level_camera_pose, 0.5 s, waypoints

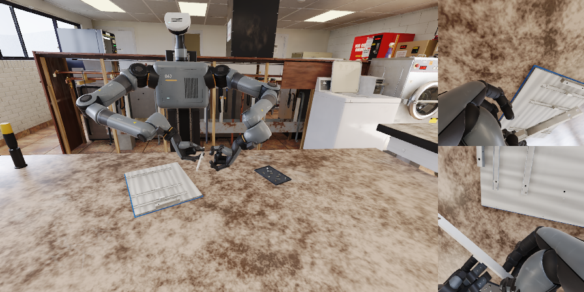R -69 356 786, 100 6 -4, -6 100 -5, 7, tips 17 36 124, 25 59 124, 6 59 125, -14 43 56. L -31 354 732, -100 3 2, -3 -98 -17, 11, tips 18 -27 107, 26 -65 109, 6 -44 75, -13 -40 67. Base. Camera 1245, 1 38 92, 100 -2 0
R483589447600506496494600495007t500500500i500500500m500500500r500500500 L492588433400503502497402483011t500500500i500500500m500500500r500500500 B500500500

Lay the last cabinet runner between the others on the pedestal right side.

R484589446600503496497600494000t501512496i499493498m500494497 L491588433400503502497402483011
